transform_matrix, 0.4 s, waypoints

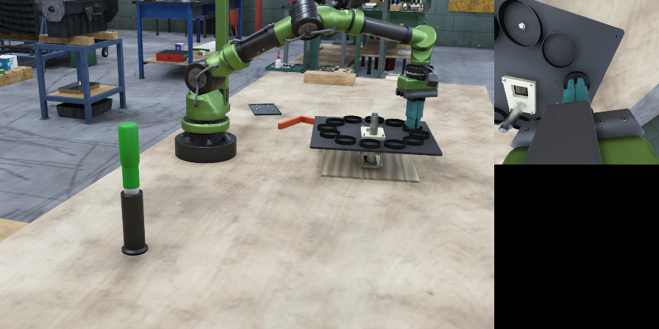R 539 130 106, 0 0 -100, 83 56 0, 5. Camera 563 -1418 504, -28 90 -33, 95 30 1
matrix: -0.558 0.830 -0.002 0.539 0.830 0.558 0.001 0.130 0.002 -0.001 -1.000 0.106; gripper: 0.005

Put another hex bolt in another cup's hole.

matrix: -0.558 0.830 -0.003 0.538 0.830 0.558 0.003 0.134 0.004 -0.001 -1.000 0.103; gripper: 0.000
